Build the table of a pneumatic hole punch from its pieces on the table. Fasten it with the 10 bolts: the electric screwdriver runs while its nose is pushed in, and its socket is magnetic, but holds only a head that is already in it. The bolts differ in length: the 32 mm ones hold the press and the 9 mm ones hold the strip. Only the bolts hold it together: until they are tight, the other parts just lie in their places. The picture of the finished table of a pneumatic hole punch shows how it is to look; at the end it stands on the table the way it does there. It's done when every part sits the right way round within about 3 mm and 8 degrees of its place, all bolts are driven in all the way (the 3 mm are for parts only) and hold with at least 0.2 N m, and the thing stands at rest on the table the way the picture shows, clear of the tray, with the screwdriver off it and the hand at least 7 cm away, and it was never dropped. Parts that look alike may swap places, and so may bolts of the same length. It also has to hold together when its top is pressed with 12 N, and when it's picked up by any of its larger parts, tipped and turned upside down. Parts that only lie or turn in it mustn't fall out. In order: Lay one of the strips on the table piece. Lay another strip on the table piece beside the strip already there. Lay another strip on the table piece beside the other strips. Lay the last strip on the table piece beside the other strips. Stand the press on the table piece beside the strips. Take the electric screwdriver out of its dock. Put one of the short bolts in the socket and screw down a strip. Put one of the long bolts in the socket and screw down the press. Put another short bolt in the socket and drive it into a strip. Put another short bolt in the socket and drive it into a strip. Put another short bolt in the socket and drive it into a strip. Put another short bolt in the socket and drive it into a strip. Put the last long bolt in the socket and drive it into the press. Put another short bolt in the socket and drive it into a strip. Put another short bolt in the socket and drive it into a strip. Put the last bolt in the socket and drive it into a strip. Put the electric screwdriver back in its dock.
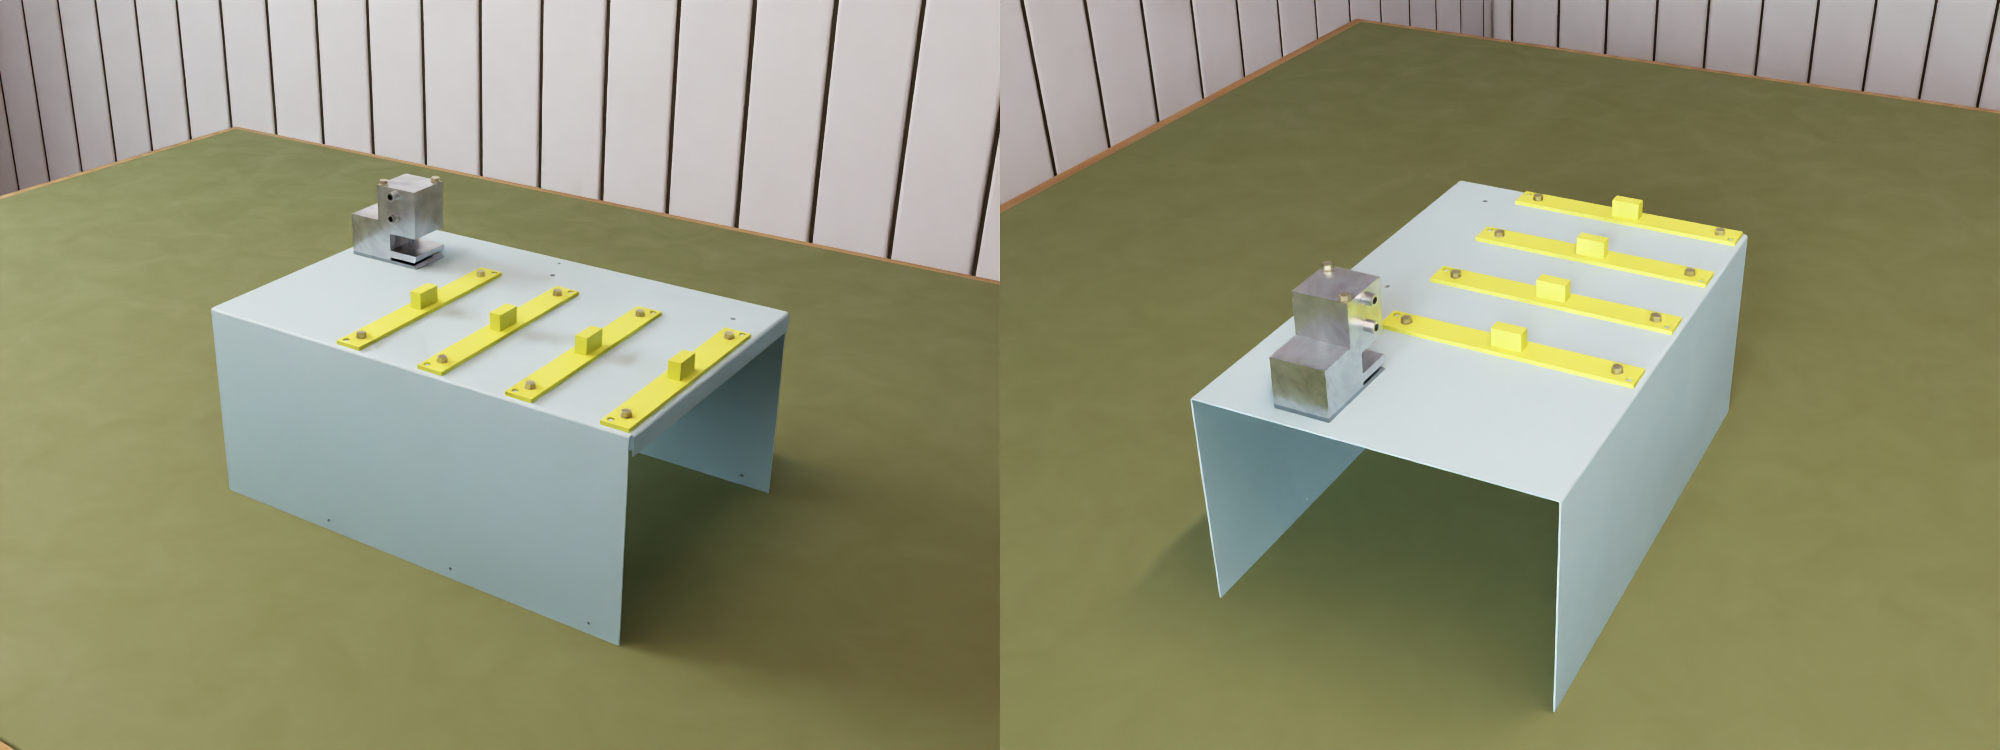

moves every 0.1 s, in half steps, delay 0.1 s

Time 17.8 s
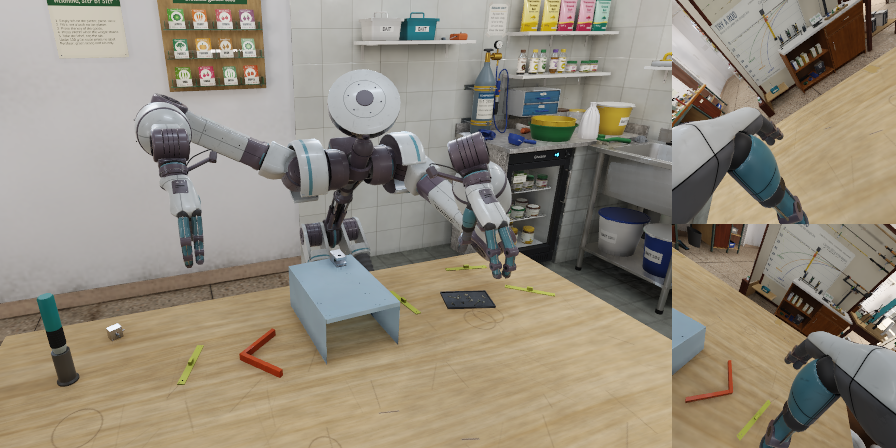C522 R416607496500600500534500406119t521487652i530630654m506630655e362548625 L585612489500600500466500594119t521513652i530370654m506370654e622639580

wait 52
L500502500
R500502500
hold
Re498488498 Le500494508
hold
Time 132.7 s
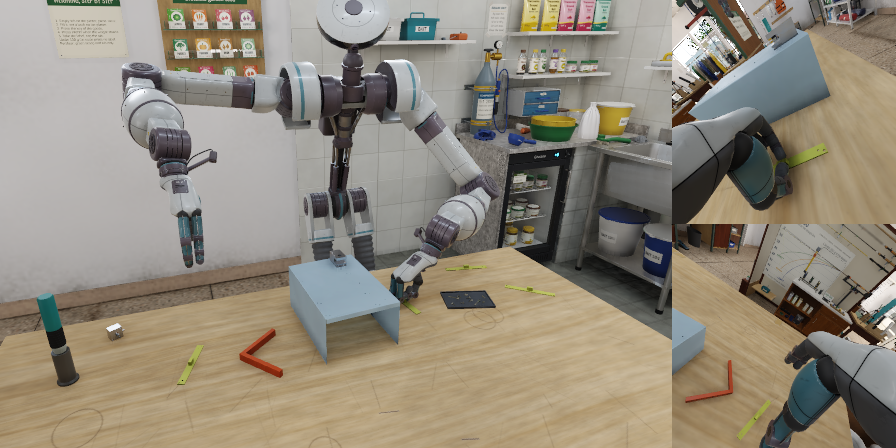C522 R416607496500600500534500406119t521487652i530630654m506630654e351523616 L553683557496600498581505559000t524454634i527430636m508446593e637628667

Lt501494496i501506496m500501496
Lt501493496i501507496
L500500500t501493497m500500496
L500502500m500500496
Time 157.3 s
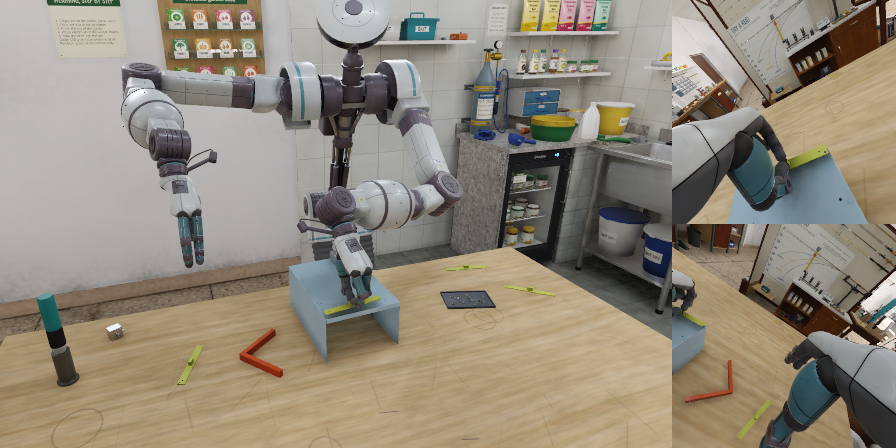C522 R416607496500600500534500406119t521487652i530630654m506630654e351523616 L512646494503599489450511586000t524453633i527430635m509444578e583609600

L502512500498502504500
L500510500
L500508500
hold
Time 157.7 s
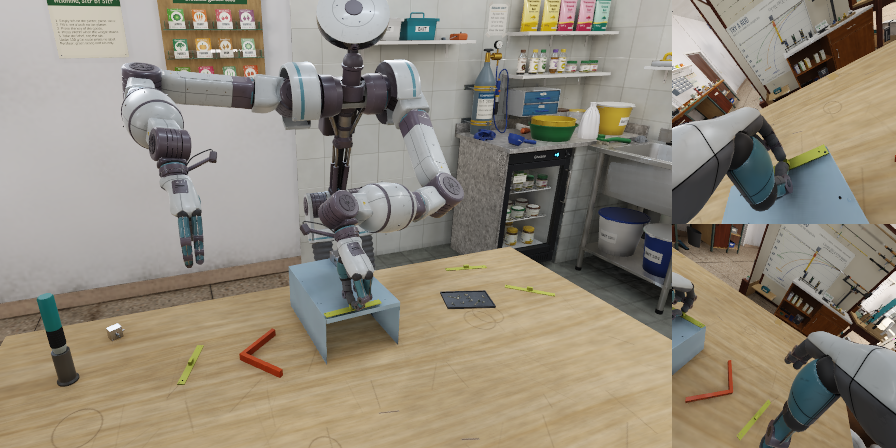C522 R416607496500600500534500406119t521487652i530630654m506630654e351523616 L512648494501599488451511587000t524453633i527430635m509444578e584611601

hold
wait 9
L500502500
hold
hold
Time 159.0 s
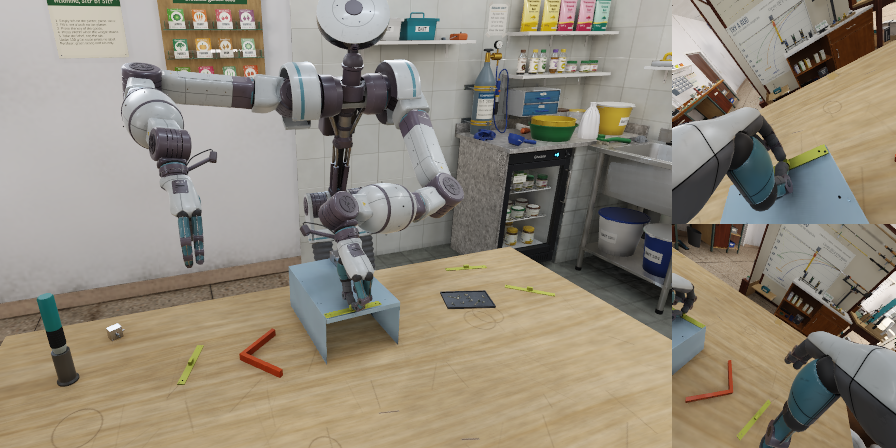C522 R416607496500600500534500406119t521487652i530630654m506630654e351523616 L512648494501599488451511586000t524453633i527430635m509444578e584611601

L500502500
hold
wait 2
Le477528519
hold
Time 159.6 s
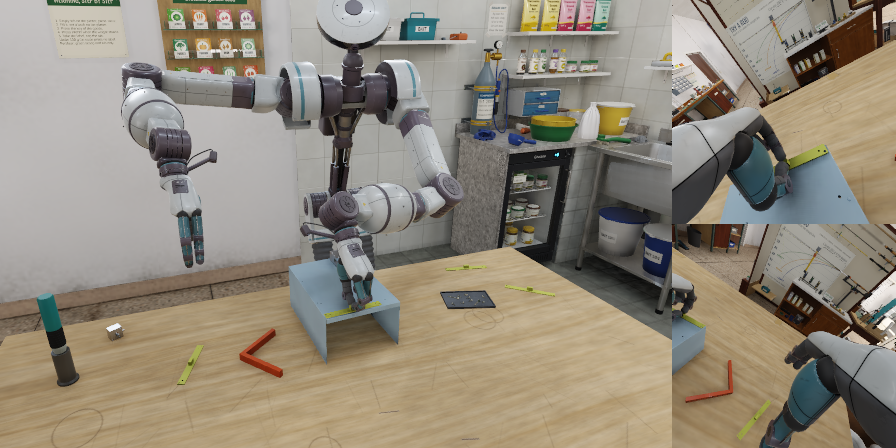C522 R416607496500600500534500406119t521487652i530630654m506630654e351523616 L512648494501599488451511586000t524453633i527430635m509444578e584611601

L500502500
hold
L502500498
hold
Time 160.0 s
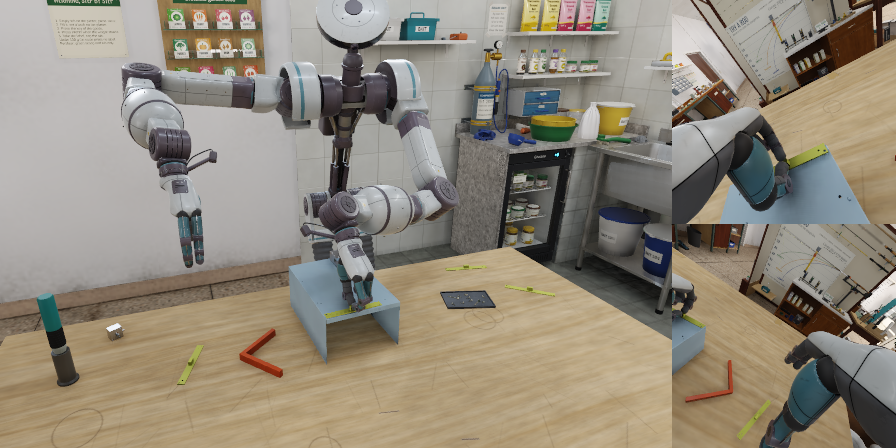C522 R416607496500600500534500406119t521487652i530630654m506630654e350523616 L512649494500599488451511587000t524453633i527430635m509444578e582614604

L500500502
L498500504
hold
L500500500
L500500496
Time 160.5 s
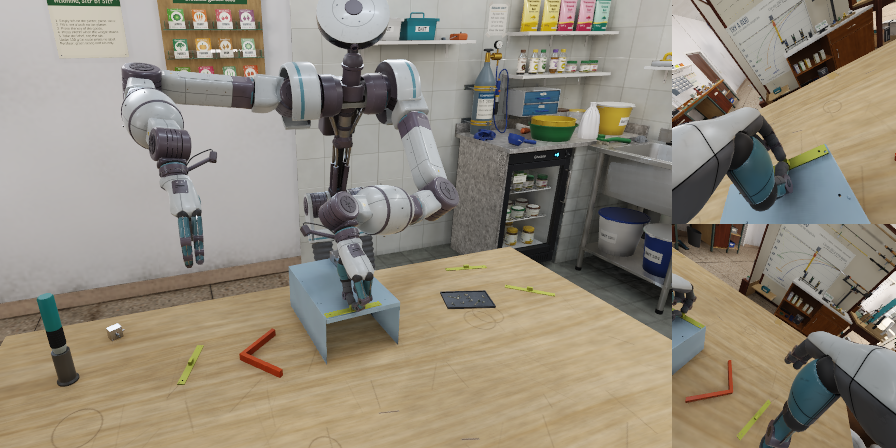C522 R416607496500600500534500406119t521487652i530630654m506630654e350523616 L512649494500599488451511586000t524453633i527430635m509444578e582615604

L502500494
L500500496
Le508490493
L496502502e513484489
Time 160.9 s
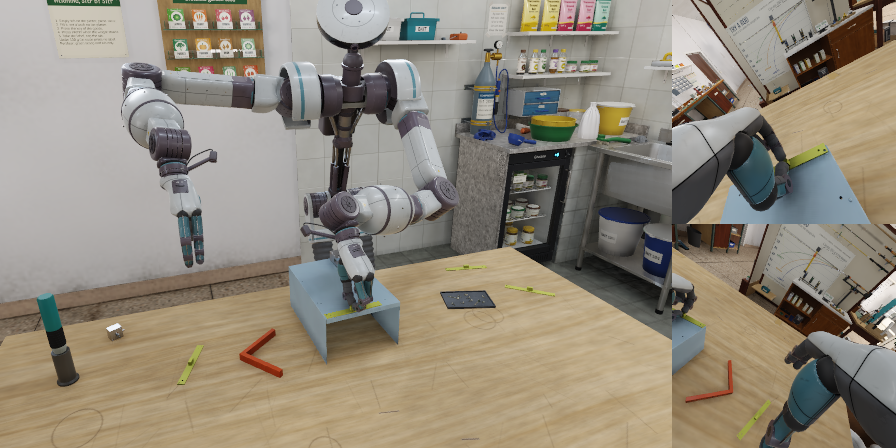C522 R416607496500600500534500406119t521487652i530630654m506630654e350523616 L513649493501599488451511586000t525453633i527430635m509444578e581614604

L496502504i501507497e515482489
hold
L498502500
hold
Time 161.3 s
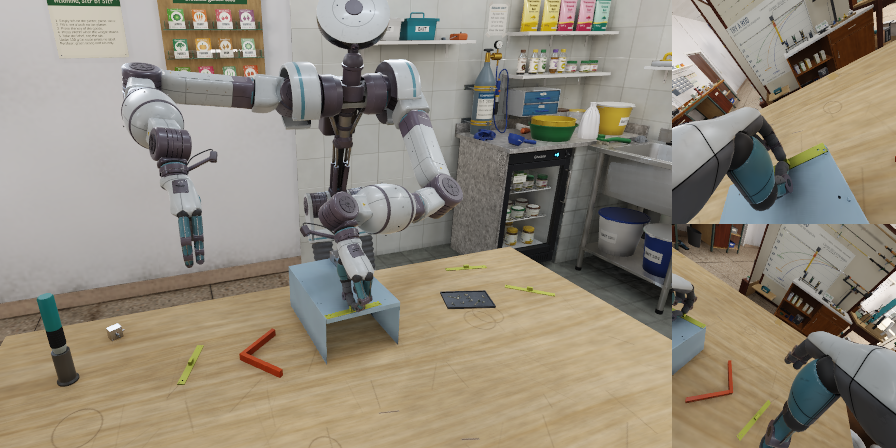C522 R416607496500600500534500406119t521487652i530630654m506630655e351523616 L512648494501599487451511586000t525453633i527430635m509444578e584611602

L500502498
hold
L498502500t501494497
L498504502
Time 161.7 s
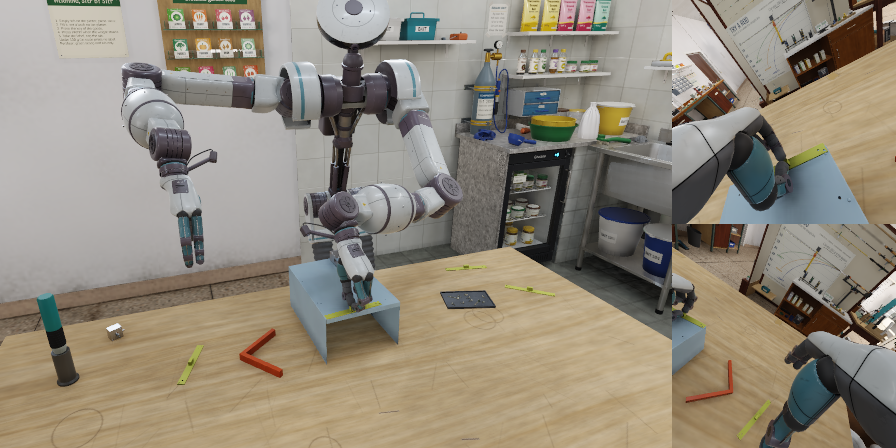C522 R416607496500600500534500406119t521487652i530630654m506630654e351523616 L512648493500599487451511586000t525453633i527430636m509444578e584611602

L498504504
hold
L500504502
L502504500
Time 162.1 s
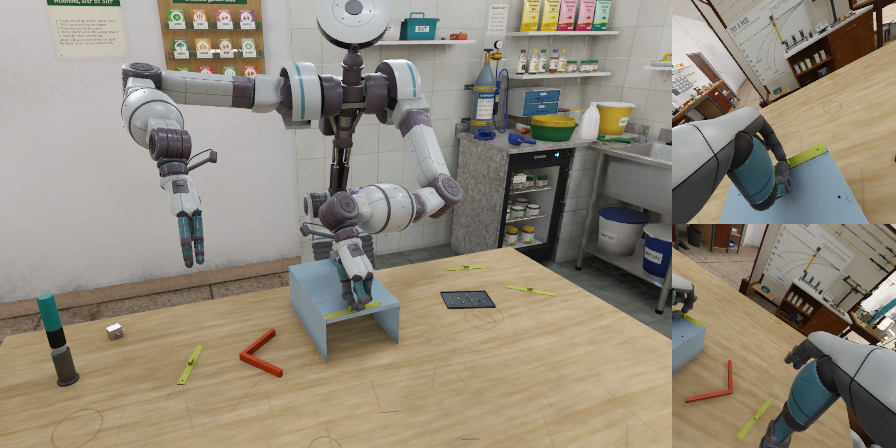C522 R416607496500600500534500406119t521487652i530630654m506630654e351523616 L512648494500599487451511586000t525453632i527430636m509444578e584611602

hold
hold
hold
hold
Li501507496
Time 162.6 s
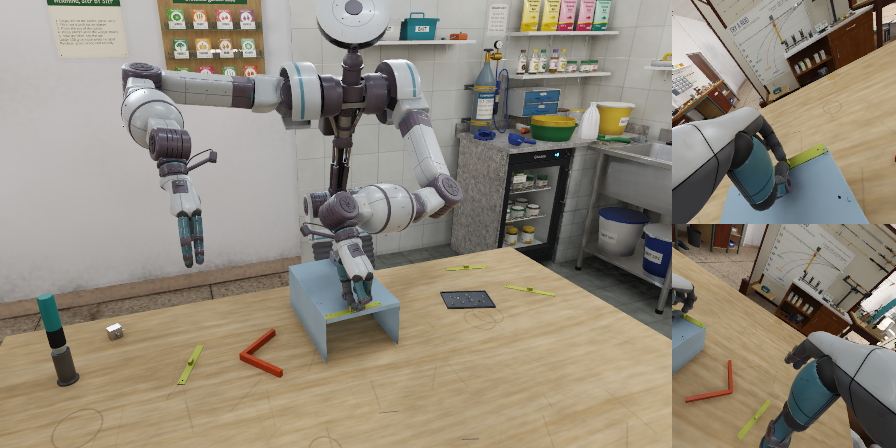C522 R416607496500600500534500406119t521487652i530630654m506630655e350523616 L512648494500599487451511586000t525453632i527430635m509444578e584611602

hold
hold
hold
hold
hold
Lt501495498
hold
hold
hold
hold
hold
hold
hold
hold
hold
hold
hold
hold
hold
hold
hold
hold
hold
hold
hold
hold
Li502508496
hold
hold
hold
hold
hold
hold
hold
hold
hold
hold
hold
hold
hold
hold
hold
Lt500495498
hold
hold
hold
hold
hold
hold
Li501508495
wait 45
L500502500
L500500500
L498498500
L498496500
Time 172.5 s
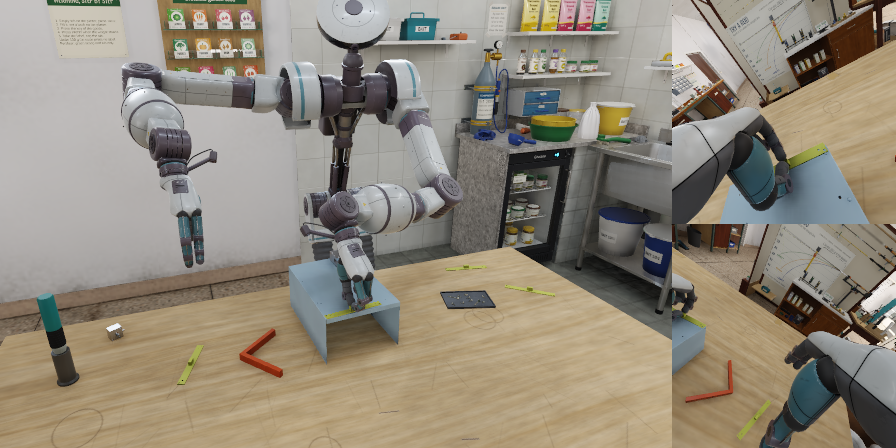C522 R416607496500600500534500406119t521487652i530630654m506630654e351523616 L512648494500599488451511586000t525453633i528431635m509444578e584611602

Lt500495498
L500496500
hold
hold
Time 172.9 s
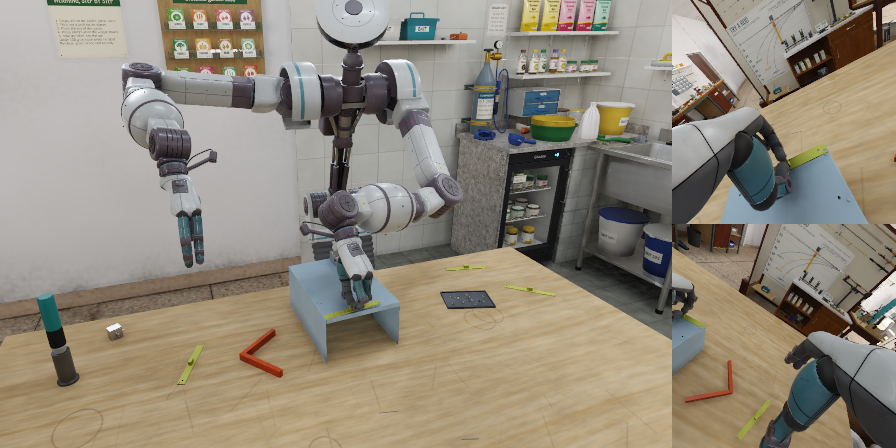C522 R416607496500600500534500406119t521487652i530630654m506630654e351523616 L512648494501599488451511586000t525454633i528431635m509444578e584611602

hold
hold
Lt500494497
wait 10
Li501506496
hold
hold
hold
hold
hold
hold
hold
Li501506497
hold
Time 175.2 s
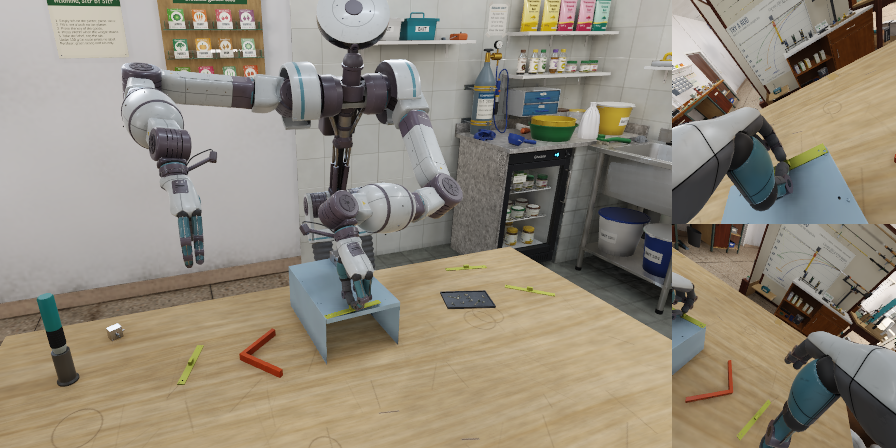C522 R416607496500600500534500406119t521487652i530630654m506630654e351523616 L512648494501599488451511586000t525454633i528431635m509444578e584611602

hold
Lt501493497i501507497
hold
hold
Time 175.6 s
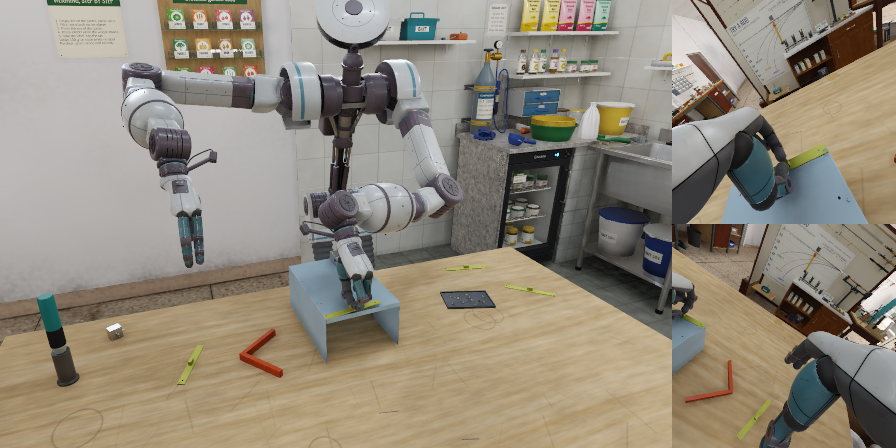C522 R416607496500600500534500406119t521487652i530630654m506630654e351523616 L512648494501599488451511586000t525454633i528431635m509444578e584611602

Li501507496
hold
Lt501492496
hold
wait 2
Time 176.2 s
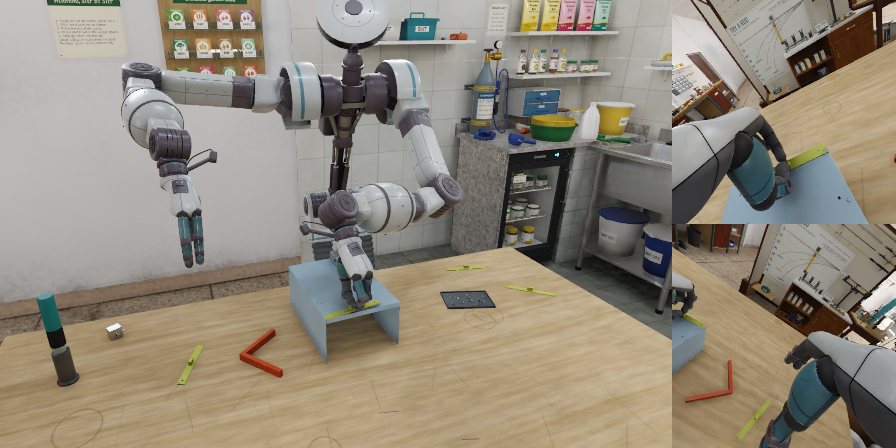C522 R416607496500600500534500406119t521487652i530630654m506630654e351523616 L512648494501599488451511586000t524454634i527431635m509444578e584611602

hold
hold
hold
hold
hold
hold
hold
hold
hold
hold
hold
hold
hold
hold
hold
hold
hold
hold
hold
hold
hold
hold
hold
hold
Li501506497
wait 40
Lt501491495
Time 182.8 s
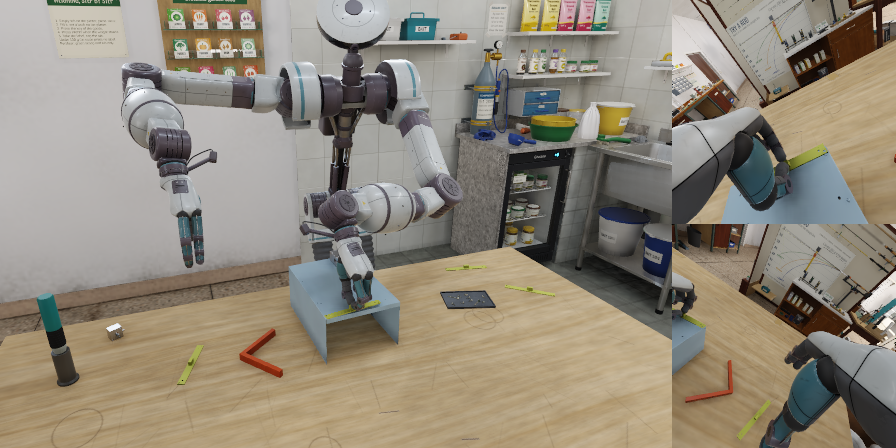C522 R416607496500600500534500406119t521487652i530630654m506630654e351523616 L512648494501599488451511586000t524454633i527431635m509444578e584611602

hold
hold
hold
L502500500502502502500
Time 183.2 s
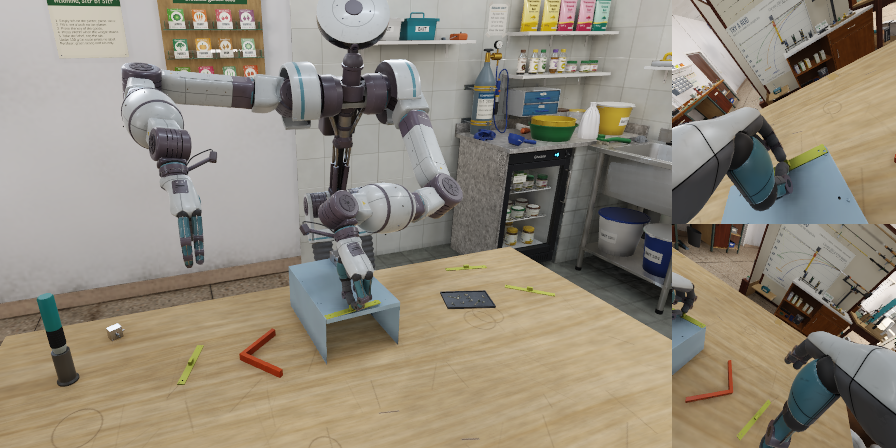C522 R416607496500600500534500406119t521487652i530630654m506630654e351523616 L512648494501599488451511586000t524454633i527431635m509444578e584611602

hold
L502500500504504504500
L500500500506506504500e510494499
L502500500506506504500
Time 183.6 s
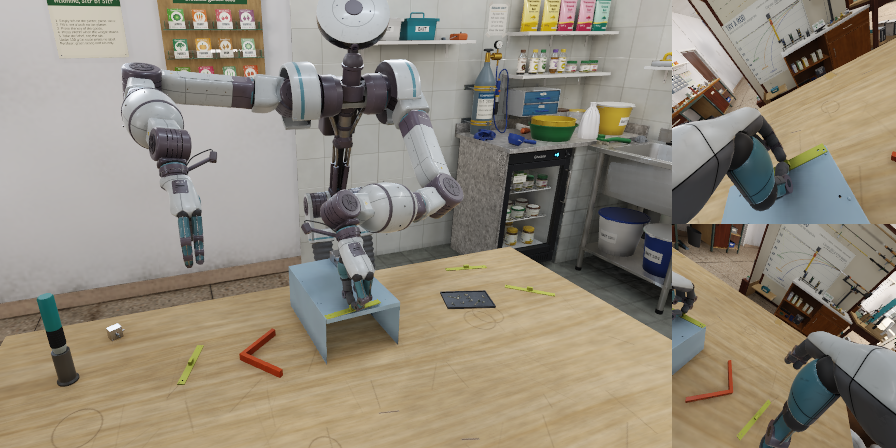C522 R416607496500600500534500406119t521487652i530630654m506630654e351523616 L512648494498599490453508588000t524454633i527431636m509444578e584611602

L502498500506506504500
L502500502504504504500
L500498500502502504500
L500500500502502502500
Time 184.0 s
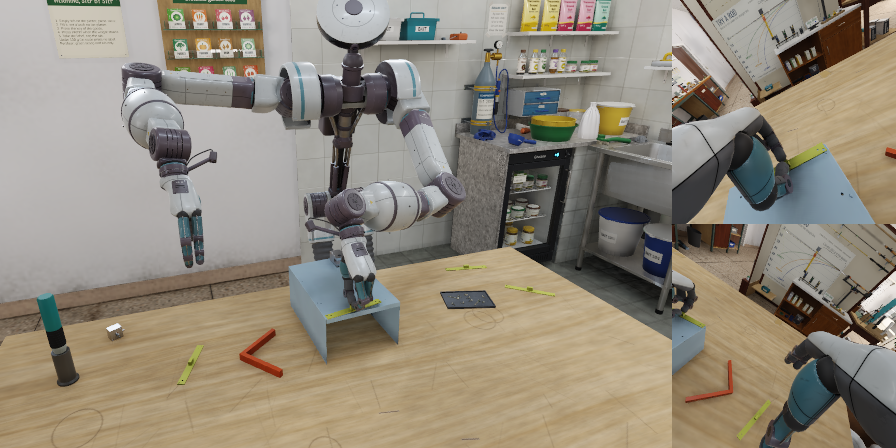C522 R416607496500600500534500406119t521487652i530630654m506630654e351523616 L512647494495600493455504589000t525454633i527431636m509444578e586610602

L500500500
hold
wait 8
L500502500
hold
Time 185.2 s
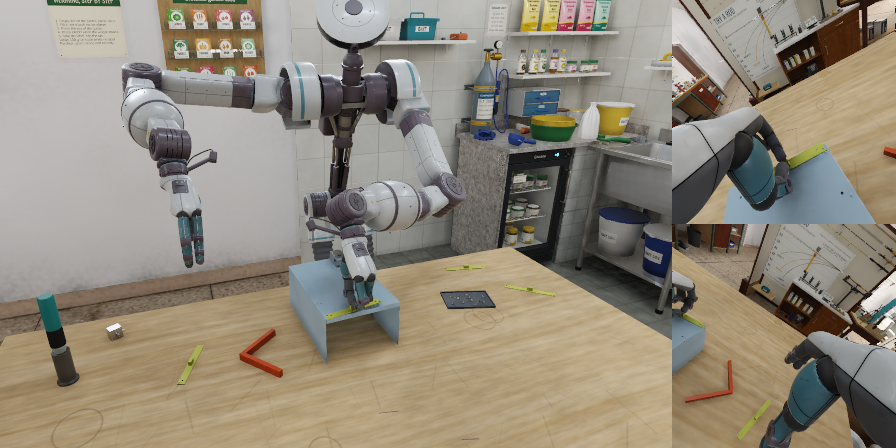C522 R416607496500600500534500406119t521487652i530630654m506630655e351523616 L512647494495600494456503590000t525454633i527431636m509444578e586610602

hold
hold
hold
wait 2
Le477528517
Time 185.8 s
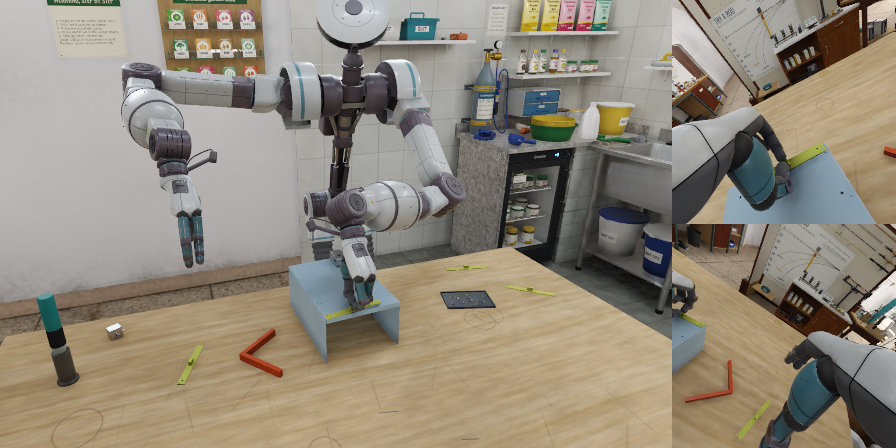C522 R416607496500600500534500406119t521487652i530630654m506630654e351523616 L512648494495600494456503590000t525454633i527431636m509444578e586611602

hold
L500504502
L504500496
hold
